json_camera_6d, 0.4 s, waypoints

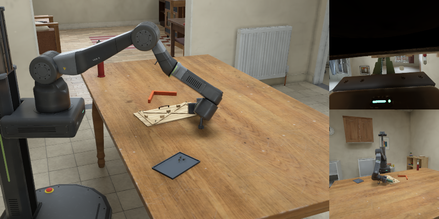R 153 -12 1645, -5 -7 100, -100 2 -5, 10. Base. Camera 1420, 0 -92 -39
{"arm": {"position": [0.153, -0.012, 1.645], "rotation": [0.016, 0.998, 0.066, -0.998, 0.019, -0.052], "gripper": 0.010}, "base": [0.000, 0.000, 0.000]}

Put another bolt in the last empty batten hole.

{"arm": {"position": [0.152, -0.027, 1.637], "rotation": [0.017, 0.998, 0.066, -0.998, 0.020, -0.051], "gripper": 0.010}, "base": [0.000, 0.000, 0.000]}
